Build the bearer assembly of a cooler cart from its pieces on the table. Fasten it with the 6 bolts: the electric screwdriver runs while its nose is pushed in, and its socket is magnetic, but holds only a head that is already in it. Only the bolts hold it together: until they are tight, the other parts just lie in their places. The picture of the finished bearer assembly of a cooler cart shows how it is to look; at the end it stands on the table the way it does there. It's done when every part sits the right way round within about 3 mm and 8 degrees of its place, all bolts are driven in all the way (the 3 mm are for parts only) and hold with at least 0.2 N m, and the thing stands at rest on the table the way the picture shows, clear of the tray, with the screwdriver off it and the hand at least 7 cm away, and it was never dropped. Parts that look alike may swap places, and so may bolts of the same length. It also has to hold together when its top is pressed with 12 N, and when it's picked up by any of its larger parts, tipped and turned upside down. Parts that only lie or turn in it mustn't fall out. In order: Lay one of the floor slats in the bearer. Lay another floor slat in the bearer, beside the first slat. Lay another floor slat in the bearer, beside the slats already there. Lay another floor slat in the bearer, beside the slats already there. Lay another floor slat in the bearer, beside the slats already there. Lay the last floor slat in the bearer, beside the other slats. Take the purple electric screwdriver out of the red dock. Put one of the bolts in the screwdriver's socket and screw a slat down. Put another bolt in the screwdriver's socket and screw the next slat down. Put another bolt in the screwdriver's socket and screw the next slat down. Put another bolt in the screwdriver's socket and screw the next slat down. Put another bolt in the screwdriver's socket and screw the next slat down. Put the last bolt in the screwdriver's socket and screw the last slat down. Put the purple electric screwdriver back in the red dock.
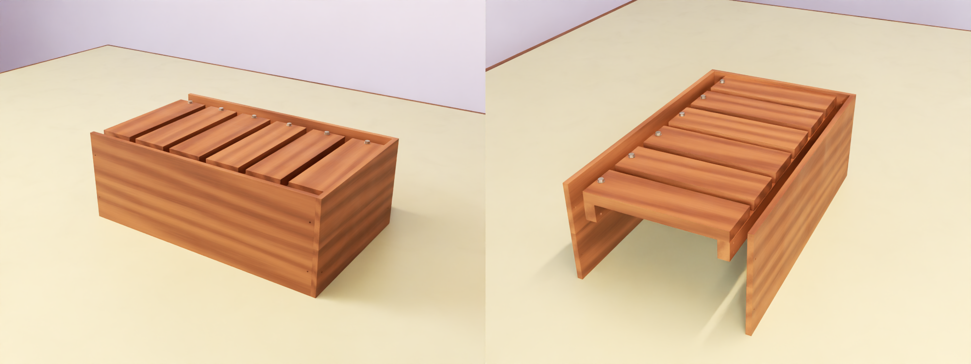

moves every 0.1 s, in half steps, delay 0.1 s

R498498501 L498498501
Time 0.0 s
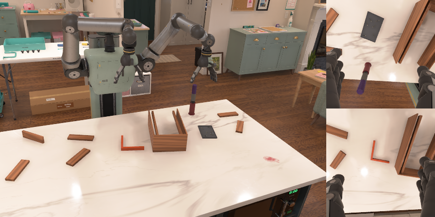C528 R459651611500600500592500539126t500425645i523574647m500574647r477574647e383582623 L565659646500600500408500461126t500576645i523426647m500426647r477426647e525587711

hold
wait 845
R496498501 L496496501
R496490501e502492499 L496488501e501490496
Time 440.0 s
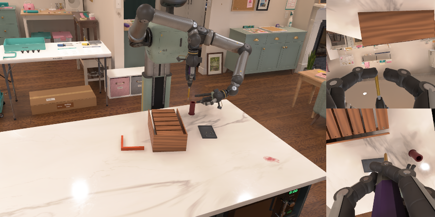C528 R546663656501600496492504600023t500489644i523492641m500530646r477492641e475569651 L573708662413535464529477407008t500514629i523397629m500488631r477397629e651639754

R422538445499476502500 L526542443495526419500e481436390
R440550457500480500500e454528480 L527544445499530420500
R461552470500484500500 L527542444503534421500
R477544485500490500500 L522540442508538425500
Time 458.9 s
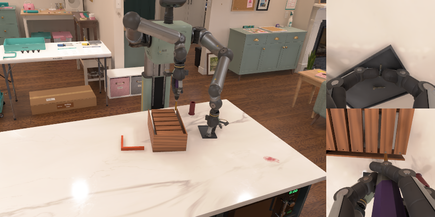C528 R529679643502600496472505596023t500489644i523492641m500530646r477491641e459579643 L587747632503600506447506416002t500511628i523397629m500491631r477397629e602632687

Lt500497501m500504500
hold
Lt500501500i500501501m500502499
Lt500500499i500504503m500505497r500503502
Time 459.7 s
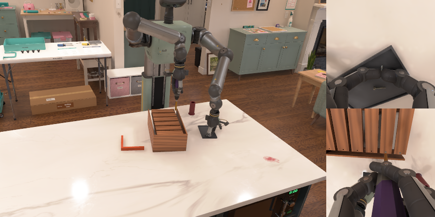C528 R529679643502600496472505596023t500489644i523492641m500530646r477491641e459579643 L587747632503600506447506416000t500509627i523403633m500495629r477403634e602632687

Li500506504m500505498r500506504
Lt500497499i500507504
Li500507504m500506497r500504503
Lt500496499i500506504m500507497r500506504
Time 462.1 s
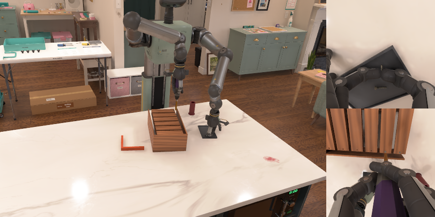C528 R529679643502600496472505596023t500489644i523492641m500530646r477491642e459579643 L588747633504600507447508416000t500509628i523415641m500495630r477414641e602632687

R540476533 L497482503i500498499r500499499
R551470545e552482516 L499464504496496507500t500497498m500504498r500499499
R558466551r500500499 L500444506493490515500i500498499r500499499
R565464553 L500430515489482528500
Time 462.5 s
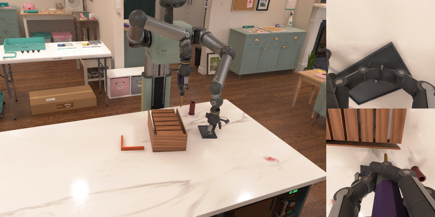C528 R539674650502600496472505596023t500489644i523492641m500530646r477491642e467576645 L587742633500600505448504414000t500509628i523413640m500495630r477413640e605629688

R569462554 L498420520485474542500
R564466553 L496420528486468552500
R555470546 L488422532487464559500m500503499
R542476535r500501501e545488524 L482426540489464566500
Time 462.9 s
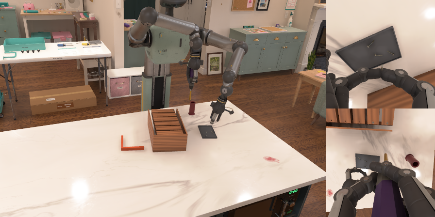C528 R553667661502600495472505596023t500489644i523491641m500530646r477491641e480572650 L586725637469595492469482407000t500509628i523412640m500495630r477412640e628624704

R524484524 L477434549492466567500i500499500
R511490512 L473442556496468570500t500496498m500504498
L466452563498472570500i500502501m500505498r500501501
Rr500499500 L464464571501474571500t500495497r500504502
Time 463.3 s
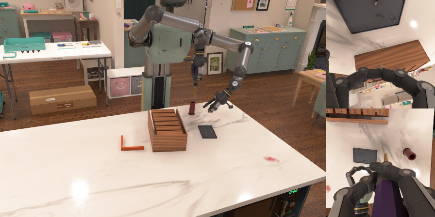C528 R559664665502600495473505596023t500489644i523491641m500530646r477492641e487570654 L580711647433569474506471405000t500509628i523411640m500495630r477412640e646631732

R496498501 L462476578505478575500i500504502m500507497r500506503
L460490578505482575500i500506503r500506503
L457502573506486571500i500506503r500505503e491562564
Rr500500499 L452512561506490562500i500506503r500504502
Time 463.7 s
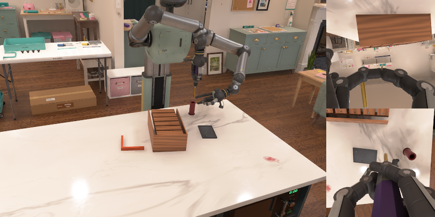C528 R559664665502600495472505596023t500489644i523491641m500530646r477491642e487571654 L572706663411528463534485407000t500509628i523417642m500496631r477418643e650643755

L451516537505494547500
L451516519501496532500i500503501r500502501
L451510502499498516500
L461504492500500506500
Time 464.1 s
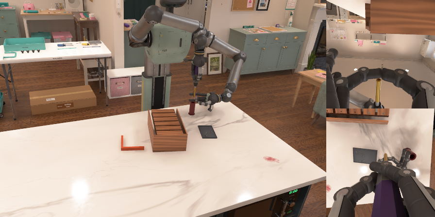C528 R559664665502600495472505596023t500489644i523491641m500530646r477491641e487571654 L562708669408501460540499408000t500509629i523422645m500496631r477421645e646655761

L473502492t500494496r500501500
Rr500501501 L484500497
hold
Lt500495496
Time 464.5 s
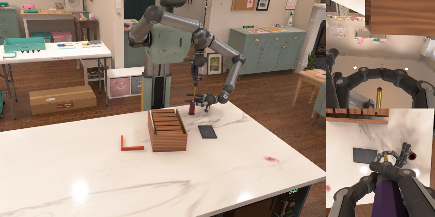C528 R559665665502600495472505596023t500489644i523491641m500530646r477491641e487571654 L558708668408500460540500408000t500509629i523422645m500496631r477423645e644659758

L498500501
Rr500499500
Lm500506497
hold
hold
Rr500500499
hold
hold
hold
hold
Rr500501501
hold
hold
hold
Rr500499500
hold
hold
hold
Lt500494496
hold
Rr500500499
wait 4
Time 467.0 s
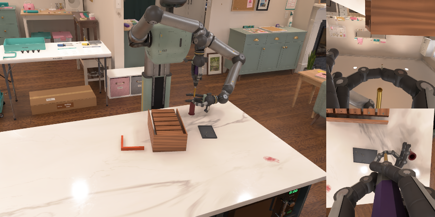C528 R559665665502600495472505596023t500489644i523491641m500530646r477491641e487571654 L558709668408500460540500408000t500508629i523422645m500495631r477422645e644659758

Rr500501501
Lm500505497
hold
Rr500499500
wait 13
Lm500505498
hold
hold
Lt500494495
hold
hold
L498494501
R498496501500498500500r500499499 L498488501
R498496501500496500500 L498478501
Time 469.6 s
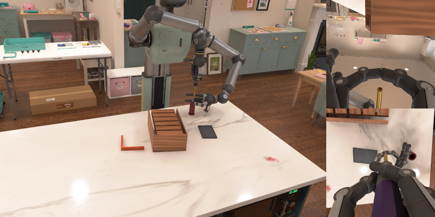C528 R559665665502600495472505596023t500489644i523491641m500530646r477491641e487571654 L558708668408500460540500408000t500508629i523422645m500495631r477422645e644659758

L496472501
L496472501
L498478499
L498484499
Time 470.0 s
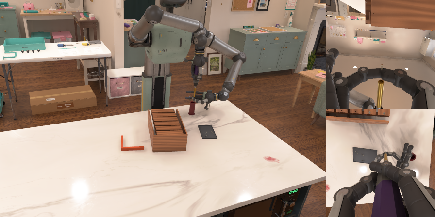C528 R559664665502600495471505595023t500489644i523491641m500530646r477491641e487571654 L557703668408500460540500408000t500508629i523422645m500495631r477422645e645656760

Rr500501500
hold
hold
L495498503
hold
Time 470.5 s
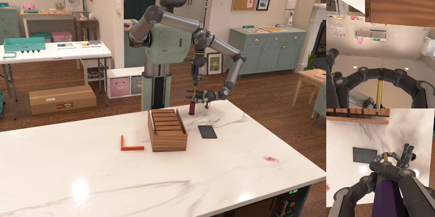C528 R559664665502600495471505596023t500489644i523491641m500530646r477491641e487571654 L557702667408500460540500408000t500508629i523422645m500495631r477422645e646656760

L498498501
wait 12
L499494502499500502500
L499490502499500504500
L498490501499500504500
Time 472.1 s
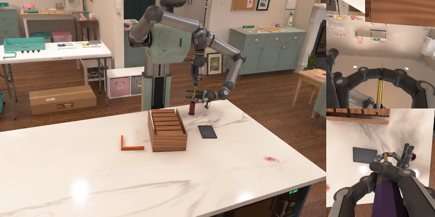C528 R559664665502600495471505596023t500489644i523491641m500530646r477491641e487571654 L557701668408499460540500408000t500508629i523422645m500495631r477422645e646656760

L498492501
L498494501498500501500
hold
hold
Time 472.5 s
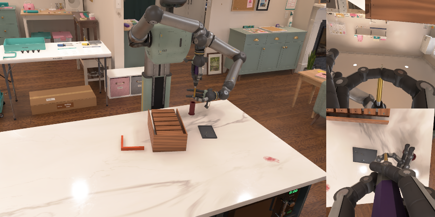C528 R559664665502600496471505596023t500490644i523491641m500530646r477491641e487570654 L558700668408497460540500408000t500508629i523422645m500495631r477422645e646656761

Rr500501501
hold
hold
hold
hold
Rr500499500
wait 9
Rr500500499
hold
hold
hold
hold
Rr500501501
hold
hold
hold
Rr500499500
hold
hold
hold
hold
hold
hold
hold
Rr500500499
hold
hold
hold
hold
Rr500501501
hold
hold
hold
Rr500499499
hold
hold
Rr500501500
Rr500501501
hold
hold
hold
hold
hold
Lm500504499
Lt500498498m500502499
Lt500501500m500501500
Lm500499500
Lt500501500
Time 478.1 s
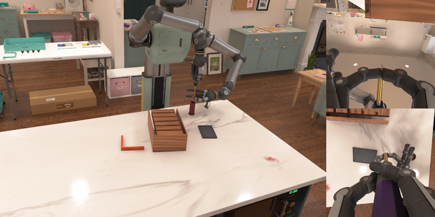C528 R559664665502600496471505596023t500490644i523491641m500530646r477492641e487570654 L558700668408496460540499408000t500509629i523422645m500495631r477422645e646656760

Rr500500499 Lt500501500m500498500
Lt500503500i500498499m500497500r500498499
L496500501t500506500i500494497m500494500r500494497
Rr500501501 Lt500507500i500485492r500485492
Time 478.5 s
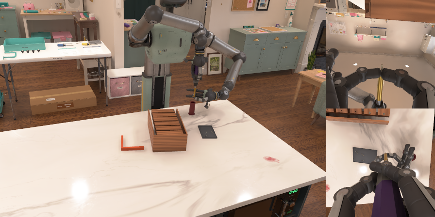C528 R559664665502600495471505596023t500490644i523491641m500530646r477491640e487570654 L558700668408496460540499408000t500511628i523422644m500493631r477422644e646656761

Lt500505500i500483490m500496500r500483490
Lt500501501
Lt500498501i500490493r500490493
Lt500498500i500493494r500492494
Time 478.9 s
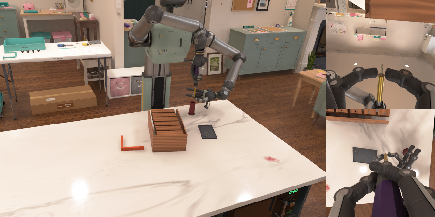C528 R559664665502600495471505596023t500490644i523491641m500530646r477492641e487571654 L557700668408496460540499408010t500516629i523405635m500488631r477405635e646656760

L499498502i500494495
L503498503
L512498508r500499499
L523498513r500499499
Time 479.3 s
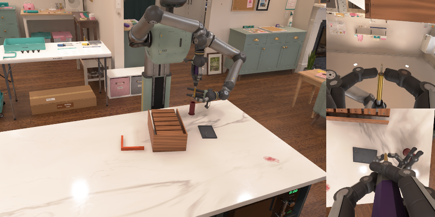C528 R559664665502600495471505596023t500490644i523491641m500530646r477492641e487571654 L558700668408496460540499408008t500514629i523398629m500488631r477398630e646656761

R492494498 L534504510506500493500
R484490489 L542510500511500484500
R471484470 L537520480521502471500
R458482454 L529534459532502455500e513454456
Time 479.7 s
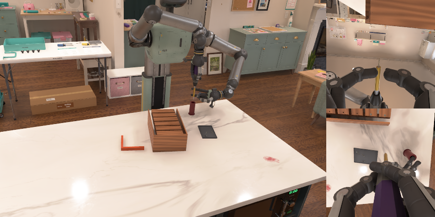C528 R557663663502600495471505596023t500490644i523491641m500530646r477492641e485570654 L567702669408506460540502408008t500514629i523398629m500488631r477397629e648652763

R442486435500502500500 L520542441542500444500
R432492421 L513546429547498435500
R427504415e434504482 L512550424549496429500
R431516419 L515552423547494426500
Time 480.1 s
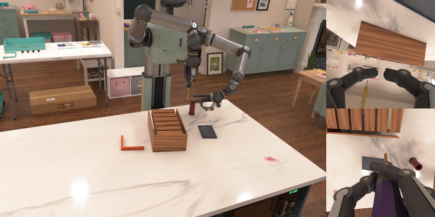C528 R545662648502600496472505596023t500490644i523491641m500530646r477492641e473570650 L571713655422554470544513411008t500514629i523398629m500488631r477397629e649643749

R442528430500502500500 L514550427545492428500
R452540444 L511548430542490431500
R463544457 L509550436536490436500e384464338
R472542469 L508554440531490440500
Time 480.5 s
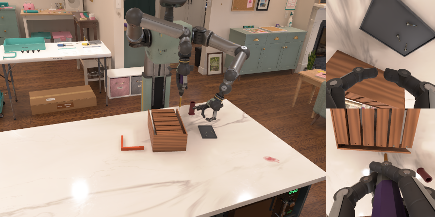C528 R533670633502600496472504596023t500490644i523491641m500530646r477492641e462574646 L576725640461591490557515419008t500514629i523398629m500488631r477397629e636635716

R482536482 L505554449524490447500
R492526493 L500550465518492462500
R498514501 L500544479509496476500
R503506505 L500534494503498489500
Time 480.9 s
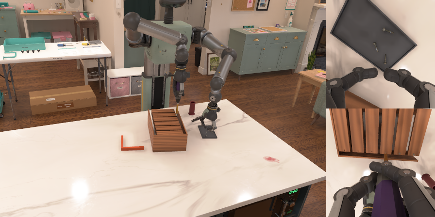C528 R530678629502600496472505596023t500490644i523491641m500530646r477492641e460579643 L578738629495600505566507425008t500514629i523398629m500488631r477397629e605634689

R503500505 L499520502
L499508504
R501498502
hold
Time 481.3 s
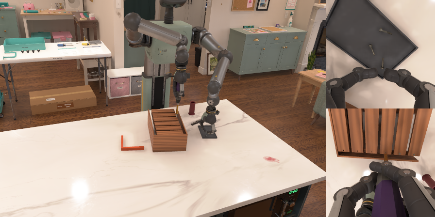C528 R530678629502600496472505596023t500490644i523491641m500530646r477492641e460580643 L578741629496600506566507425008t500514629i523398629m500488631r477397629e602636688

hold
hold
hold
hold
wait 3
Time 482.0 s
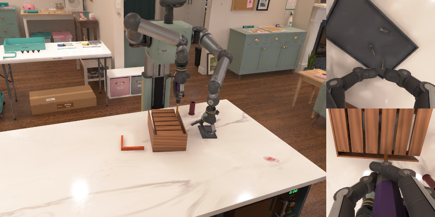C528 R530679629502600496472505596023t500490644i523491641m500530646r477492641e460580643 L578741629496600506566507425008t500514629i523398629m500488631r477397629e602636688

hold
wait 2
L499498502
hold
hold
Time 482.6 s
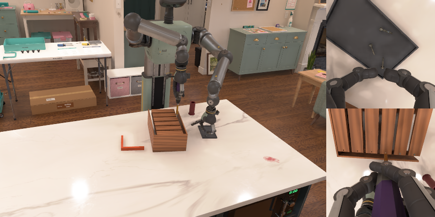C528 R530679629502600496472505596023t500490644i523491641m500530646r477492641e460580643 L578741629496600506566507425008t500514629i523398629m500488631r477397629e602636688

hold
hold
hold
hold
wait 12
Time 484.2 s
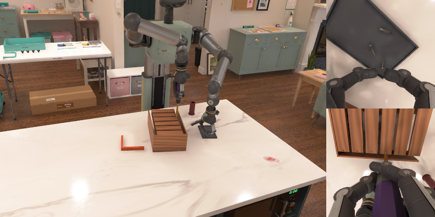C528 R530679629502600496472505596023t500490644i523491641m500530646r477492641e460580643 L578741629496600506566507425008t500514629i523398629m500488631r477397629e602636688

hold
hold
hold
hold
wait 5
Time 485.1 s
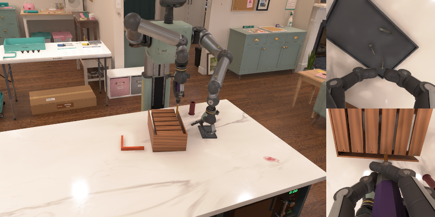C528 R530679629502600496472505596023t500490644i523491641m500530646r477492641e460580643 L578741629496600506566507425008t500514629i523398629m500488631r477397629e602636688

hold
hold
hold
hold
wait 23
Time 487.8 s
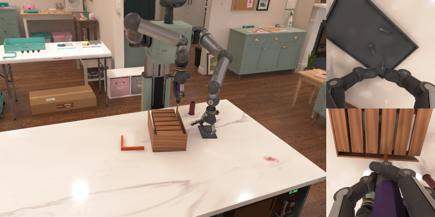C528 R530679629502600496472505596023t500490644i523491641m500530646r477492641e460580643 L578741629496600506566507425008t500514629i523398629m500488631r477397629e602636688

hold
hold
hold
hold
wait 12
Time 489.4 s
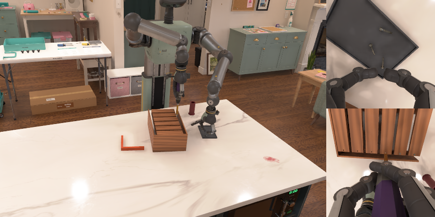C528 R530679629502600496472505596023t500490644i523491641m500530646r477492641e460580643 L578741629496600506566507425008t500514629i523398629m500488631r477397629e602636688

hold
hold
hold
hold
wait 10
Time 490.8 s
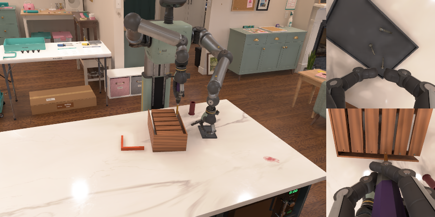C528 R530679629502600496472505596023t500490644i523491641m500530646r477492641e460580643 L578741629496600506566507425008t500514629i523398629m500488631r477397629e602636688

hold
hold
hold
hold
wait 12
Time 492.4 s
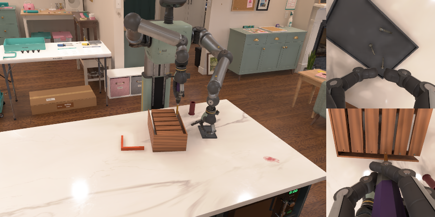C528 R530679629502600496472505596023t500490644i523491641m500530646r477492641e460580643 L578741629496600506566507425008t500514629i523398629m500488631r477397629e602636688

hold
hold
hold
hold
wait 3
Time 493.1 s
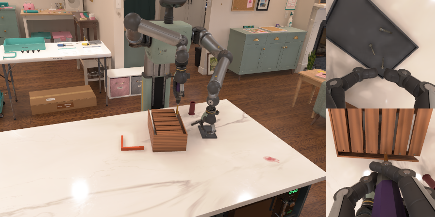C528 R530679629502600496472505596023t500490644i523491641m500530646r477492641e460580643 L578741629496600506566507425008t500514629i523398629m500488631r477397629e602636688

hold
hold
hold
hold
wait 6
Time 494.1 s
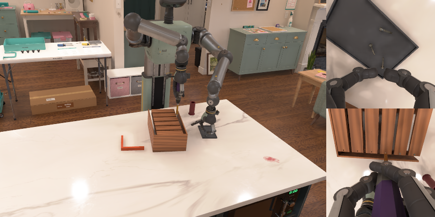C528 R530679629502600496472505596023t500490644i523491641m500530646r477492641e460580643 L578741629496600506566507425008t500514629i523398629m500488631r477397629e602636688

hold
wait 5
R501500504
R503502505e510500501
R503504505
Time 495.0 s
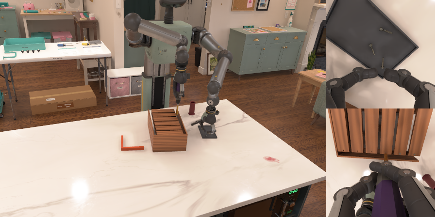C528 R530679629502600496472505596023t500490644i523491641m500530646r477492641e460580643 L578741629496600506566507425008t500514629i523398629m500488631r477397629e602636688

R501504504
R499506504
R498504501
R499502502
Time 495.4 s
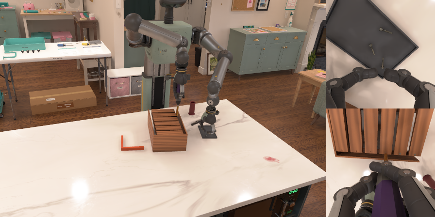C528 R531681630502600496472505596023t500490644i523491641m500530646r477492641e461580642 L578741629496600506566507425008t500514629i523398629m500488631r477397629e602636688

R499500504
R501500504
hold
R499500502
